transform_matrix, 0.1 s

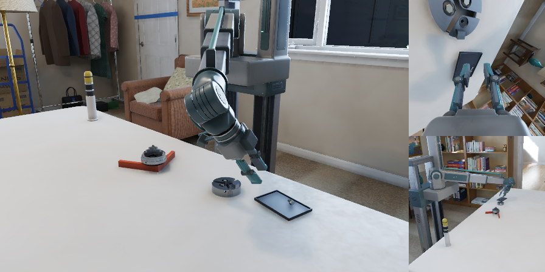R 501 542 74, -57 19 -80, -81 -26 52, 29. Base. Camera 1104 983 405, -66 -68 -31, -72 69 0
matrix: 0.109 -0.814 -0.570 0.501 -0.947 -0.259 0.188 0.542 -0.301 0.519 -0.800 0.074; gripper: 0.029
base: 0.000 0.000 0.000

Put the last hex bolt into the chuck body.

matrix: 0.032 -0.886 -0.463 0.494 -0.987 -0.101 0.125 0.560 -0.158 0.453 -0.877 0.071
